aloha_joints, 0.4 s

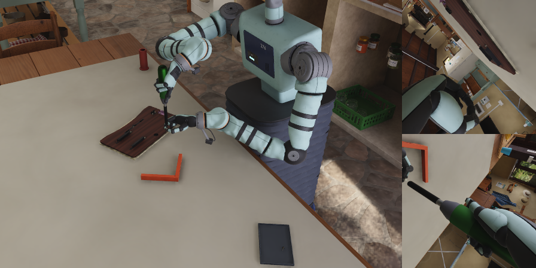R joints 83 22 -51 106 62 -129 36, 555 4 296, 68 -57 -47, 56 81 -18, 0, tips 57 79 66, 17 28 69, 4 21 56. L joints 21 17 -39 114 -21 -38 -28, 526 30 127, 98 18 -7, -19 98 -5, 0, tips 14 -33 91, 16 -44 92, 6 -36 59. Torso joints 207. Base. Camera 1012 1149 1003, -40 -70 -59, -87 49 0
[0.375, 0.303, -0.680, 1.988, -0.367, -0.667, -0.483, 0.00, 0.014, -0.033, 0.091, 0.016, -0.044, 0.092, 0.006, -0.036, 0.059, 1.445, 0.381, -0.889, 1.853, 1.085, -2.246, 0.629, 0.00, 0.057, 0.079, 0.066, 0.017, 0.028, 0.069, 0.004, 0.021, 0.056, 0.207, 0.000, 0.000, 0.000]

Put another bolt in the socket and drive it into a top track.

[0.374, 0.302, -0.680, 1.988, -0.368, -0.667, -0.483, 0.00, 0.014, -0.034, 0.090, 0.016, -0.043, 0.091, 0.006, -0.036, 0.060, 1.445, 0.380, -0.886, 1.852, 1.089, -2.246, 0.630, 0.00, 0.054, 0.080, 0.068, 0.017, 0.027, 0.063, 0.005, 0.025, 0.050, 0.207, 0.000, 0.000, 0.000]
